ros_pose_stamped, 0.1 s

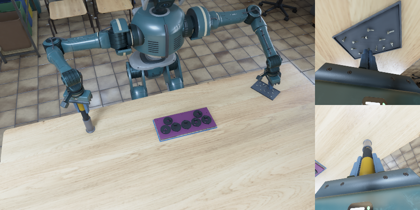R 309 -468 163, 0 0 -100, -42 -91 0, 30. L 341 612 20, 5 29 -96, -98 19 0, 2. Base. Camera 1074 -352 1031, -61 20 -77, 31 95 1
right_pose: {position: {x: 0.3093, y: -0.4682, z: 0.1634}, orientation: {x: -0.977, y: 0.215, z: -0.001, w: 0.001}}
right_gripper: {position: 0.0299}
left_pose: {position: {x: 0.3410, y: 0.6124, z: 0.0197}, orientation: {x: -0.628, y: 0.764, z: 0.094, w: 0.113}}
left_gripper: {position: 0.0016}
base: {forward: 0.0000, left: 0.0000, turn_left: 0.000}

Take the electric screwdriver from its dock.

right_pose: {position: {x: 0.3107, y: -0.4680, z: 0.1934}, orientation: {x: -0.977, y: 0.215, z: -0.003, w: 0.000}}
right_gripper: {position: 0.0000}
left_pose: {position: {x: 0.3426, y: 0.5991, z: 0.0319}, orientation: {x: -0.640, y: 0.758, z: 0.076, w: 0.104}}
left_gripper: {position: 0.0000}
